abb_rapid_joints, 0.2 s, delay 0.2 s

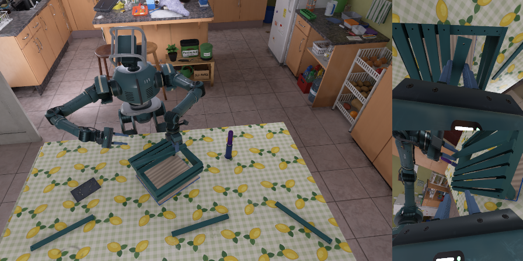R joints 78 65 -75 105 -37 50 -15, 465 -137 271, 12 92 -36, 61 -36 -70, 34. L joints 103 21 -97 69 -82 90 147, 574 118 227, 9 1 -100, 98 17 9, 25. Torso joints 334. Base. Camera 1522 -50 1283, -69 21 -70, 31 95 -2
T_ROB_R: MoveAbsJ [77.6,65.3,-75.3,105.2,-36.9,49.9,-14.7], vmax, fine, tool0;
T_ROB_R: g_MoveTo 34.1;
T_ROB_L: MoveAbsJ [103.3,21.5,-96.6,69.3,-82.0,89.6,147.3], vmax, fine, tool0;
T_ROB_L: g_MoveTo 25.3;
Set_torso [334.4];
Set_base [0.0,0.0,0.0];

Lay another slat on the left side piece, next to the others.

T_ROB_R: MoveAbsJ [77.6,65.3,-75.2,105.2,-36.8,49.9,-14.8], vmax, fine, tool0;
T_ROB_L: MoveAbsJ [100.0,21.8,-97.5,64.3,-79.9,90.6,153.2], vmax, fine, tool0;
T_ROB_L: g_MoveTo 0.0;
Set_base [0.0,0.2,0.0];
